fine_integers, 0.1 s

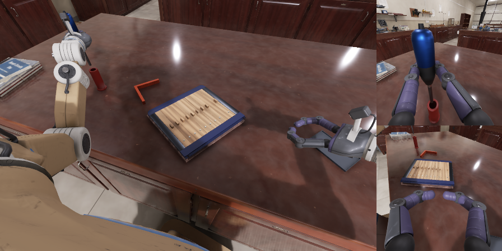R 484 -73 186, 33 85 -41, 93 -36 0, 14, tips 0 -16 130, 0 15 131. L 519 740 264, 70 71 -11, 71 -70 4, 23, tips 0 -6 151, 0 -46 156. Base. Head 28 50. Camera 96 38 538, 56 30 -77, 47 -88 0
48360,-7302,18609,-18289,-12569,-11838,1391,0,-1585,13024,0,1466,13059,51887,74011,26381,-18585,-8129,-16961,2322,0,-611,15106,0,-4594,15623,0,0,0,4897,8736

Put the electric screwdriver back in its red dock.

48356,-7314,18610,-18279,-12559,-11844,1430,0,-1594,13037,0,1487,13071,51932,73844,25064,-18597,-8160,-16964,831,400,-5906,10508,-300,2643,13814,1,16,-2,4897,8736
